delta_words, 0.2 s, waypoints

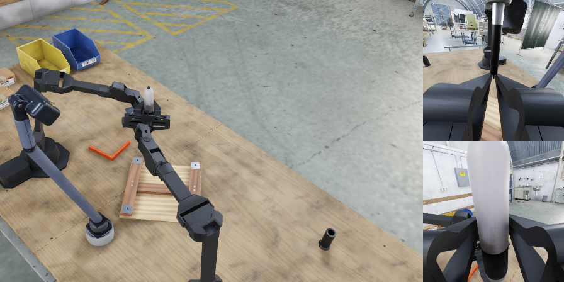R -127 895 1107, -6 2 100, 100 0 6, 32. L -131 1054 1100, 36 22 -91, -93 0 -37, 5. Camera 1339, 7 69 72, 99 -10 0

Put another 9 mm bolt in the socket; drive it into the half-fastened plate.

R tipaway 0 close 10 L ccw 1 close 1
